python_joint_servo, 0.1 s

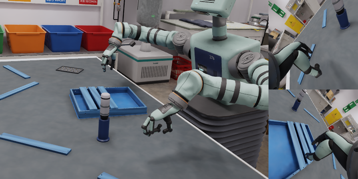R joints 65 83 -36 118 100 -79 51, 537 -247 157, 0 0 -100, 91 42 0, 22, tips 13 15 104, 12 63 106, 5 37 62. L joints 65 79 -41 103 88 -77 61, 608 325 111, -1 -1 -100, -100 5 1, 28, tips 13 -11 91, 13 -68 92, 5 -37 62. Torso joints 136. Base. Camera 1092 1013 567, -46 -82 -35, -88 46 9
right.servo_j([1.140, 1.446, -0.620, 2.068, 1.746, -1.370, 0.897])
right.gripper.move(0.022)
right.move_thumb(0.013, 0.015, 0.104)
right.move_index(0.012, 0.063, 0.106)
right.move_middle(0.005, 0.037, 0.062)
left.servo_j([1.127, 1.376, -0.720, 1.791, 1.527, -1.340, 1.061])
left.gripper.move(0.028)
left.move_thumb(0.013, -0.011, 0.091)
left.move_index(0.013, -0.068, 0.092)
left.move_middle(0.005, -0.037, 0.062)
torso.move(0.136)
base.move(0.000, 0.000, 0.000)

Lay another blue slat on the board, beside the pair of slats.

right.move_index(0.012, 0.064, 0.106)
left.servo_j([1.137, 1.313, -0.748, 1.656, 1.430, -1.346, 1.142])
left.gripper.move(0.029)
